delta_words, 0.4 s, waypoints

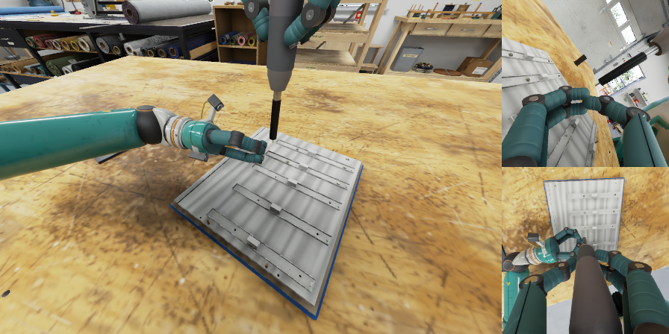R 30 18 217, 3 100 -2, 83 -4 -56, 21, tips 0 -18 143, 12 21 146, -12 19 146. L 26 183 219, 95 4 -30, -17 -77 -61, 0, tips 0 5 128, 12 -3 129, -12 -4 130. Base. Head 15 45. Camera 277, 0 71 71, 100 0 0

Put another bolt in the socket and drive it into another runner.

R right 78 down 44 near 33 tipnear 1 tipleft 1 close 15t500523489i500479492m500484494 L left 87 down 11 away 29 tipnear 11 ccw 4 tipleft 23t500498499i500500500m500502499 B500500500 E499500
